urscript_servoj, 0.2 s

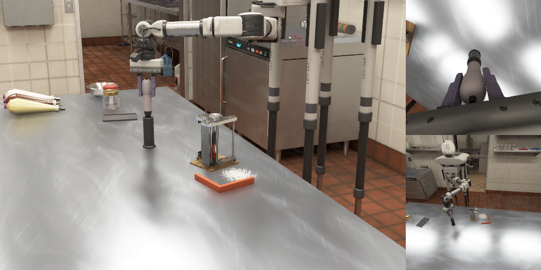R joints -59 98 93 93 87 87 86, 785 135 202, 4 8 -100, 87 -50 0, 35. Torso joints 668. Base. Camera 1280 1997 648, -34 -89 -30, -93 36 -1
servoj([-1.0235, 1.7156, 1.6180, 1.6145, 1.5202, 1.5265, 1.5062])
rq_move(174)
set_torso([0.668])
set_base([0.000, 0.000, 0.0000])

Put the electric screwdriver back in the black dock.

servoj([-1.0230, 1.7130, 1.6207, 1.6175, 1.5232, 1.5237, 1.5028])
rq_move(197)
